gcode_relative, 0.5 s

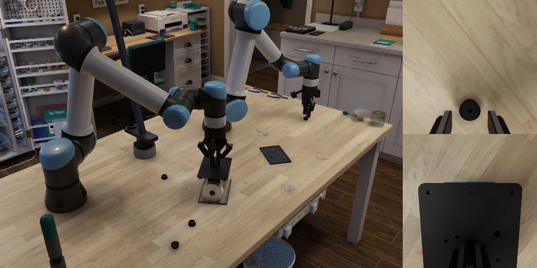R 430 -5 135, 0 -1 -100, -83 -55 0, 7. L 350 803 47, 0 -1 -100, -77 64 0, 40. Camera 1244 -911 855, -62 64 -45, 72 69 -2

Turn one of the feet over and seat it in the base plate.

T1 G91 G1 X0.0 Y0.1 Z0.0 A0.0 B0.0 C0.0 S0.0
T2 G91 G1 X-1.1 Y0.6 Z-4.0
